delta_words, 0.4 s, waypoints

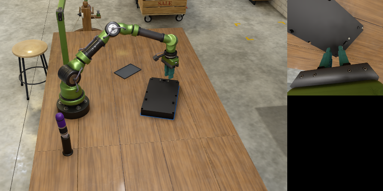R 172 1034 1539, 2 100 1, -56 0 83, 24. Camera 1902, 2 61 79, 100 -3 0

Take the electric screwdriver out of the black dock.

R left 43 up 78 near 120 tipaway 1 cw 22 tipright 2 open 47
